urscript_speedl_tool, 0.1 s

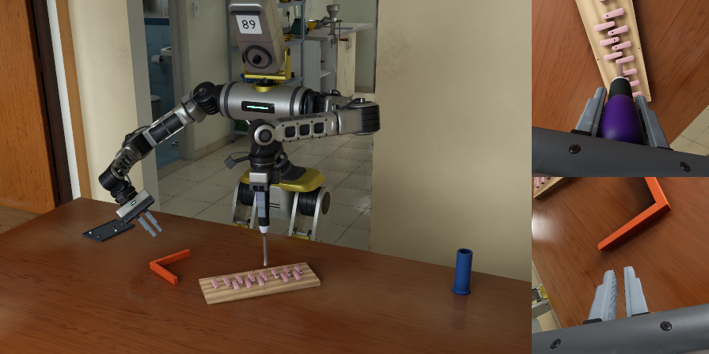R -348 757 1696, 63 73 -26, -75 48 -46, 11. L -18 608 1489, 0 100 0, 20 0 98, 34. Base. Camera 829, -1 33 94, 100 2 0

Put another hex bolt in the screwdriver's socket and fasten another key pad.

speedl(in_tool([-0.151, 0.143, -0.119, -0.60, -0.40, 0.78]), a=5) # right
rq_move(230) # right
speedl(in_tool([-0.005, 0.000, 0.002, 0.00, 0.00, 0.00]), a=5) # left
rq_move(199) # left
set_base([0.000, 0.000, 0.00])
